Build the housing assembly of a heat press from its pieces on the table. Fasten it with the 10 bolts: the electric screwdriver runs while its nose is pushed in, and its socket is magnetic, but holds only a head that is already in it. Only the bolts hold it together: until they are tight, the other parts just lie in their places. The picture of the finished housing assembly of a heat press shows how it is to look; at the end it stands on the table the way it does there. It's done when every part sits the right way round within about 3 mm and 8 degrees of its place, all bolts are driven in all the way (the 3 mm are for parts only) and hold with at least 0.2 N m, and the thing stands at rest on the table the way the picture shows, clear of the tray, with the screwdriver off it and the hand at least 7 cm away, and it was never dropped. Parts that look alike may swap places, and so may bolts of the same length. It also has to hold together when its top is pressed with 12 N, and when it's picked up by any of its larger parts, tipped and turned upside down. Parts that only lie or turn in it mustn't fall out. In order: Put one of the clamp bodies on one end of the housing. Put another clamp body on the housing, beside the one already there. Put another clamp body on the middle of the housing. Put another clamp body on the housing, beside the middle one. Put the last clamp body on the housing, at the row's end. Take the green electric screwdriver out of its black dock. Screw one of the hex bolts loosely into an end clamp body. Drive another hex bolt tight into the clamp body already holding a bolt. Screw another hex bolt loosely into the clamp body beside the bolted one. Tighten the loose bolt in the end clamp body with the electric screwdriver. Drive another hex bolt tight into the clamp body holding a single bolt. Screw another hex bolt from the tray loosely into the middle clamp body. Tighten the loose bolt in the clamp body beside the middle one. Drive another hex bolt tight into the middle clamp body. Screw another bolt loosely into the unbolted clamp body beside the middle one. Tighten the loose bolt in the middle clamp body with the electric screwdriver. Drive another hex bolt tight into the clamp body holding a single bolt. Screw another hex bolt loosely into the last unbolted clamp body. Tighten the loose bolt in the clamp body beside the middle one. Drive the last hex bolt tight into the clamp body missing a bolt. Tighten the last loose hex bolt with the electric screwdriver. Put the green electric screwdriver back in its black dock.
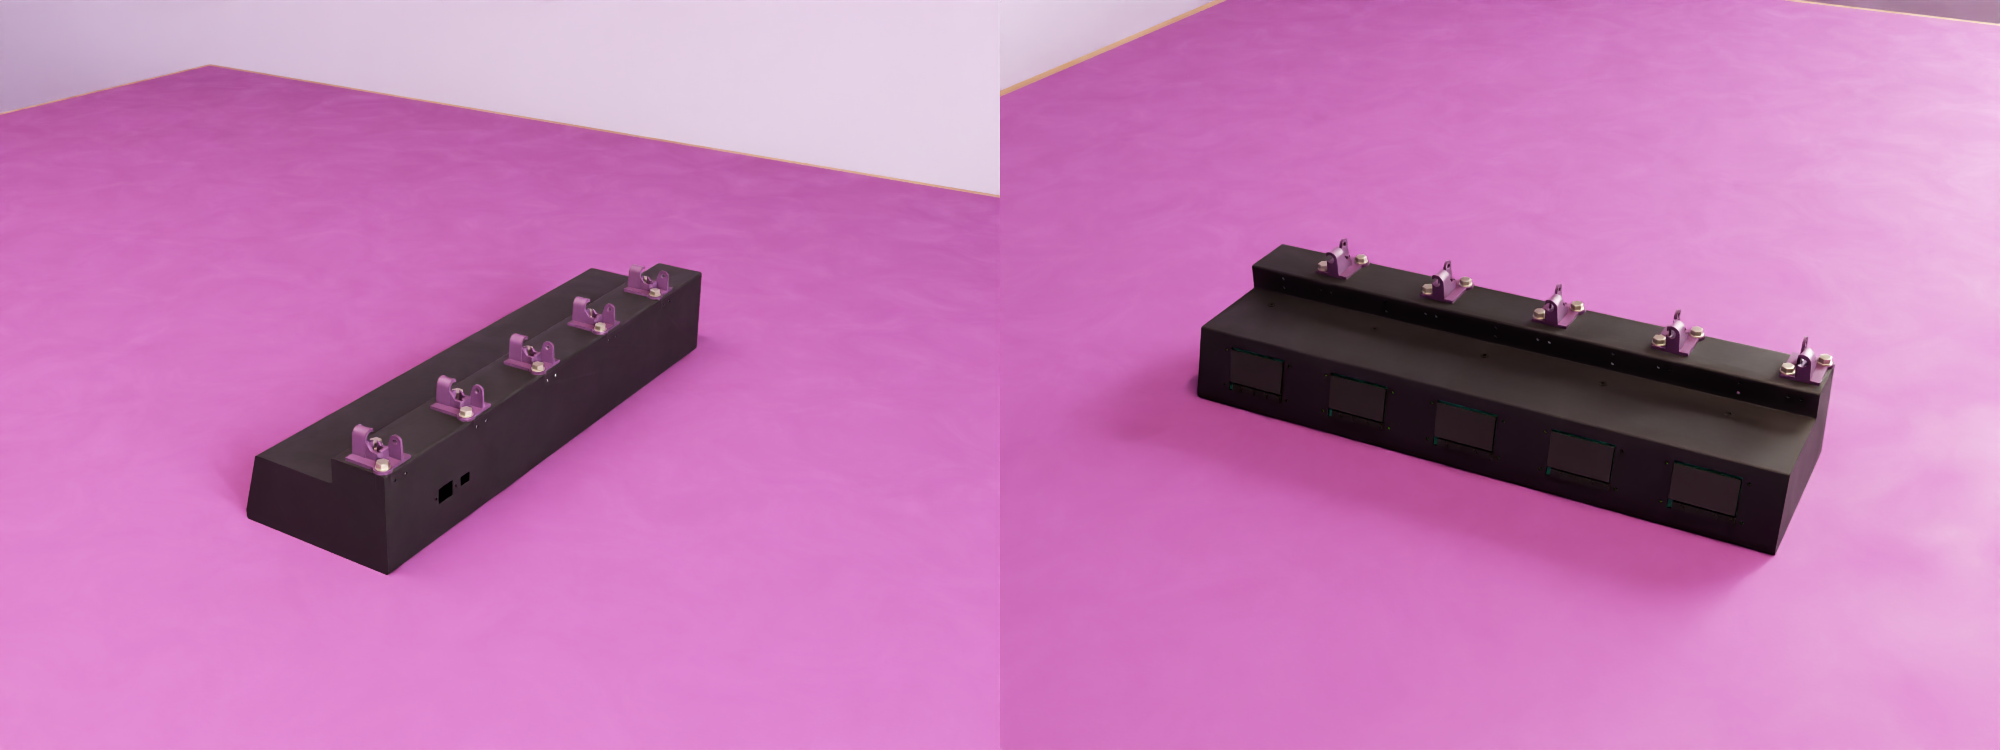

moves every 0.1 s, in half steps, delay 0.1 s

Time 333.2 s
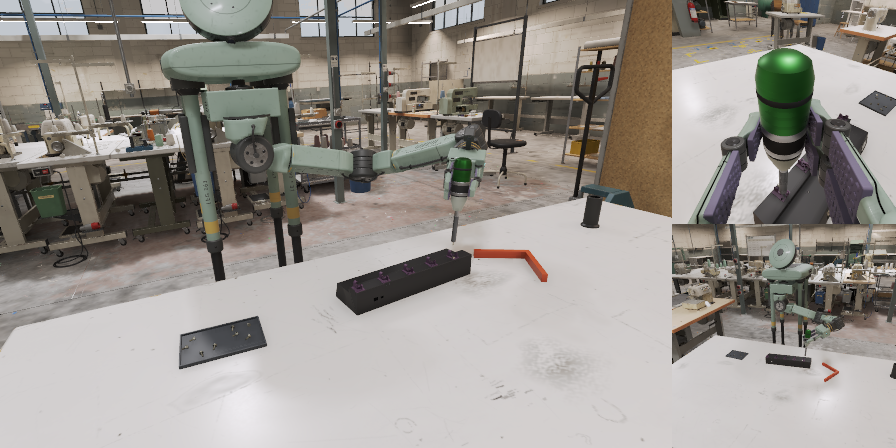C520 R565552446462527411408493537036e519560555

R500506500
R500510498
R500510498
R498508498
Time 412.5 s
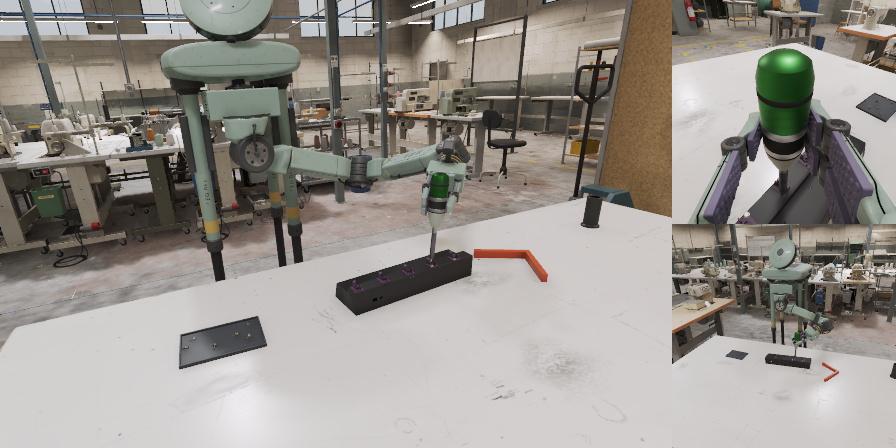C520 R550558437462526411407493537036e516565558

hold
R500500500
R500502500
hold
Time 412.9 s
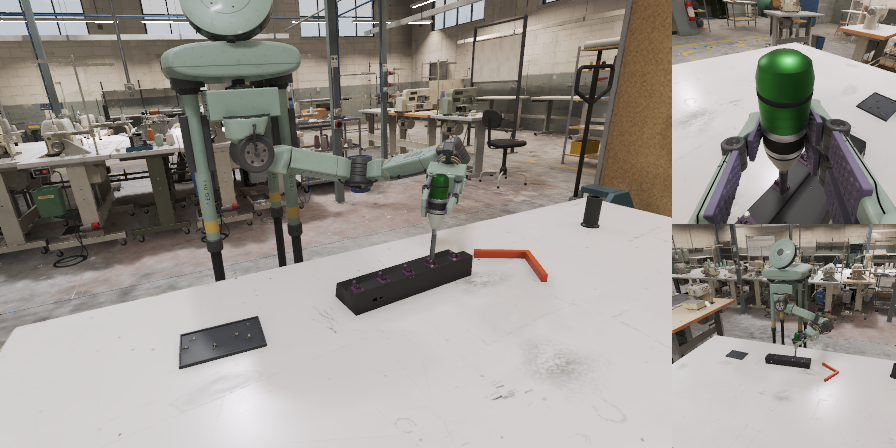C520 R550559437462526411407493537036e516566558

hold
R500500500
hold
R500502502
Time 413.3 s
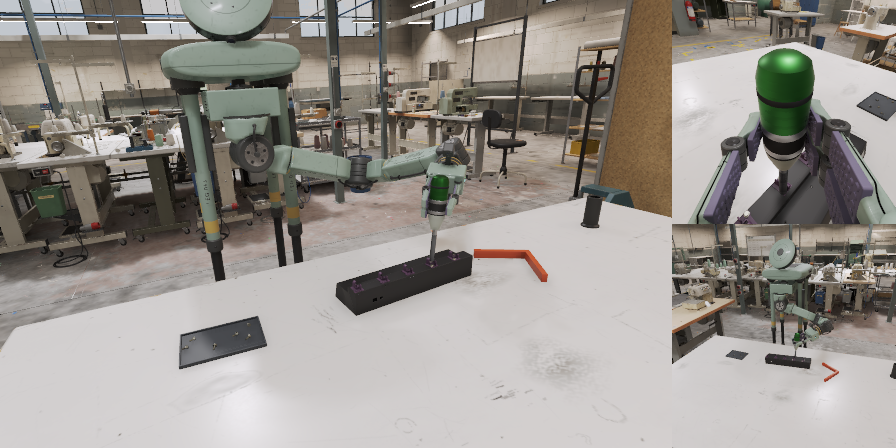C520 R550559437462527411407493537036e516566558

R498502502
hold
R500498500
hold
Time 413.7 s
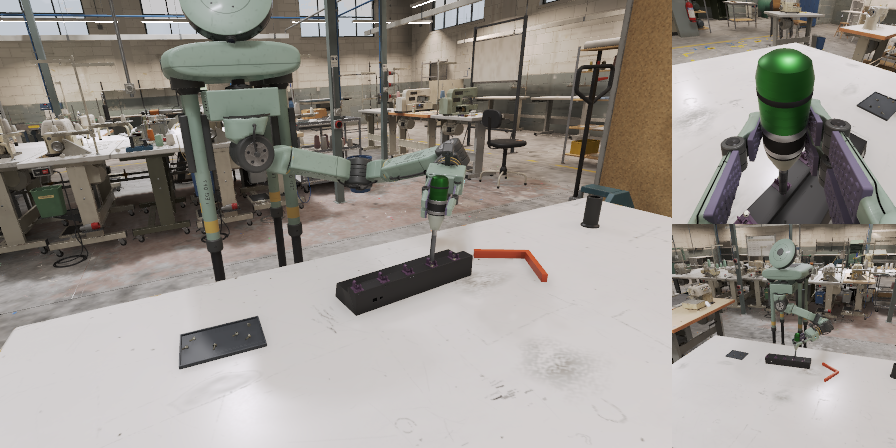C520 R550559437463526411407493537036e516566558

hold
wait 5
R500500500
R502500500
hold
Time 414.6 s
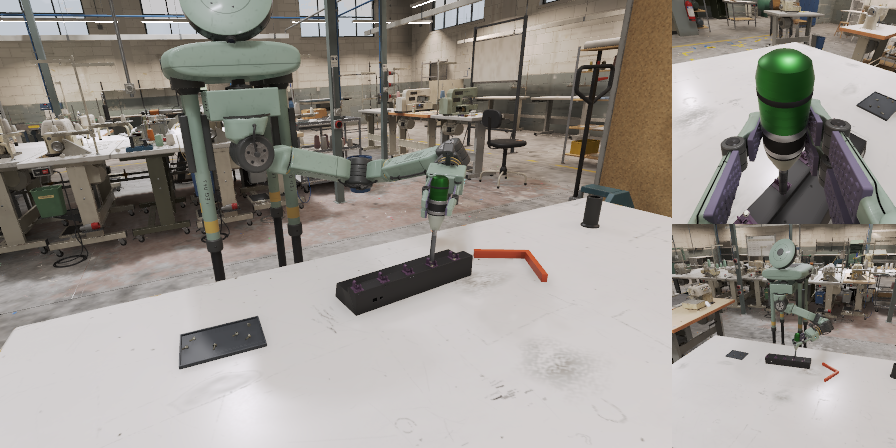C520 R550559437462526411407493537036e516566558

R502500500
hold
hold
hold
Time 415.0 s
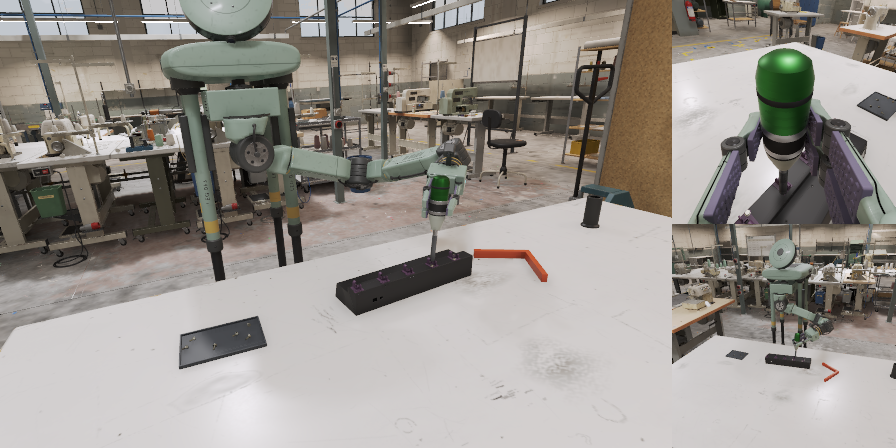C520 R551559437462526411407493537036e516566558

hold
Re499512492
hold
R500500500
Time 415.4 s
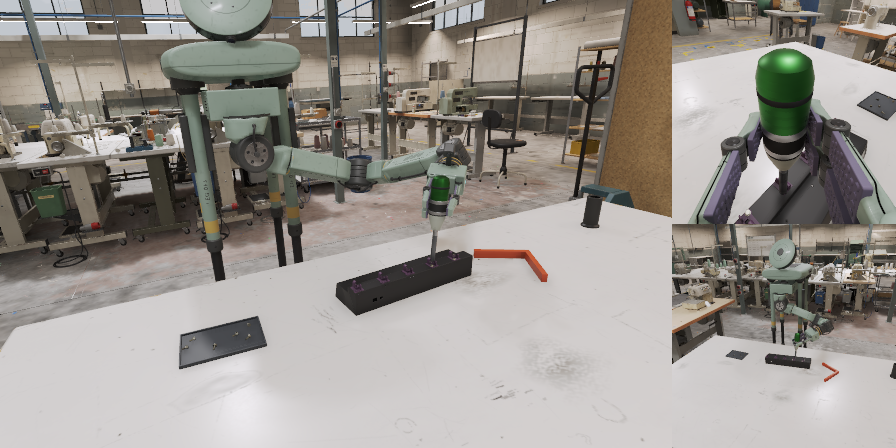C520 R551559437462527411407493537036e516567557

hold
R500502500
R500504500
R502506500
R502508500
hold
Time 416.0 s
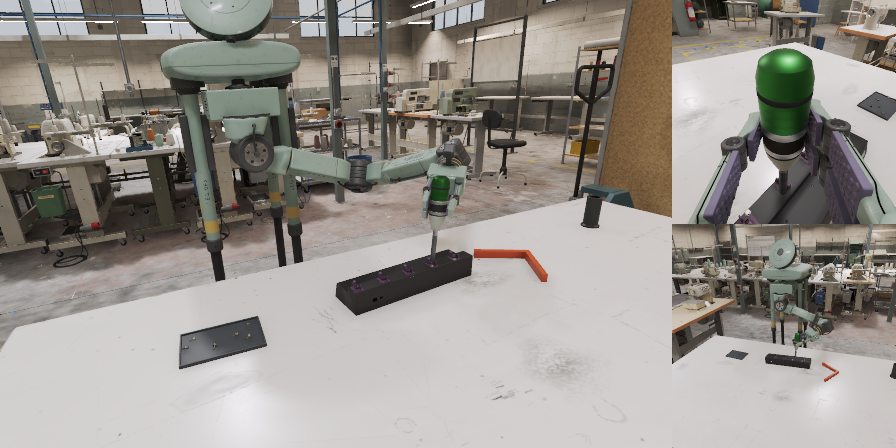C520 R551560437462526411407493537036e516568557

R500506498
R500506498
hold
R500506500
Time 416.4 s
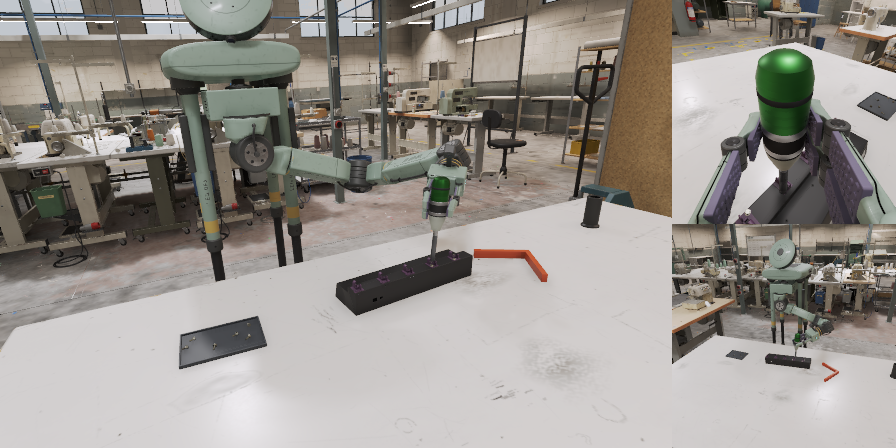C520 R551560437462526411407493537036e516568557

hold
hold
hold
hold
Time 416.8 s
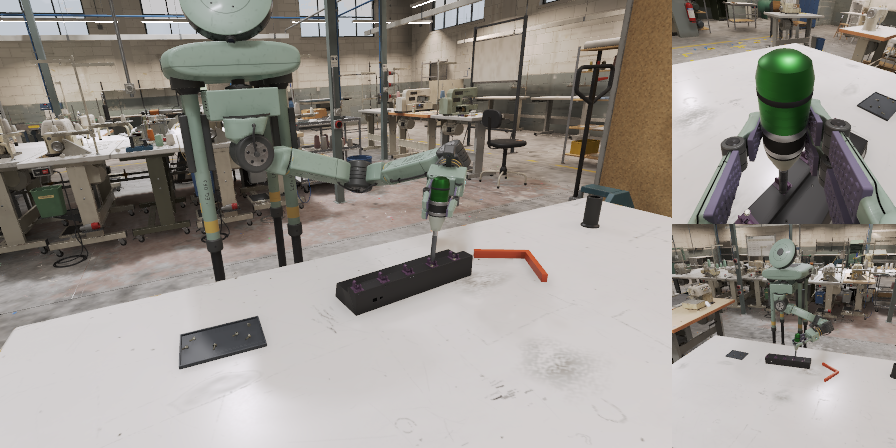C520 R551560437462526411407493537036e516568557

R500508500
hold
hold
hold
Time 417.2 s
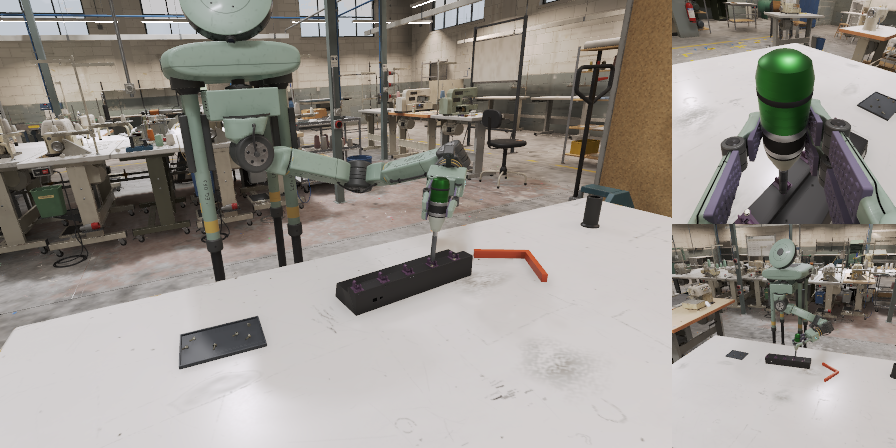C520 R551560437462526411407493537036e516569557

hold
hold
hold
hold
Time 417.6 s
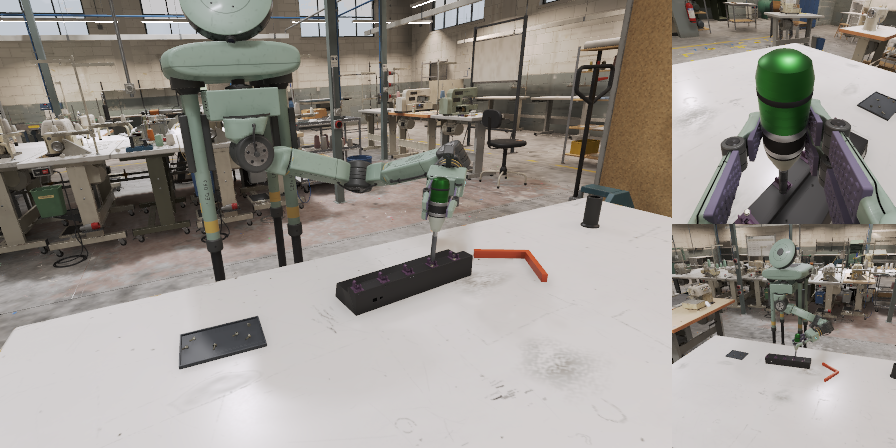C520 R551560437462526411407493537036e516569557

R502508500
hold
hold
R500506500
